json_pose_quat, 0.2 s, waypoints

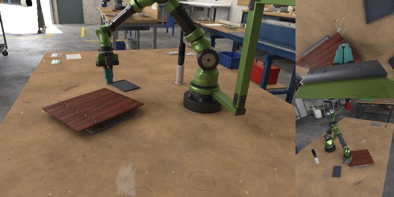R 393 -169 77, -4 22 -98, -98 -19 0, 6. Camera 472 911 459, -22 -89 -40, -97 23 2
{"arm": {"position": [0.393, -0.169, 0.077], "rotation": [0.072, -0.766, 0.633, 0.085], "gripper": 0.006}}

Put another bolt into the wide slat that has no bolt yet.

{"arm": {"position": [0.426, -0.130, 0.076], "rotation": [0.028, -0.854, 0.518, 0.039], "gripper": 0.000}}
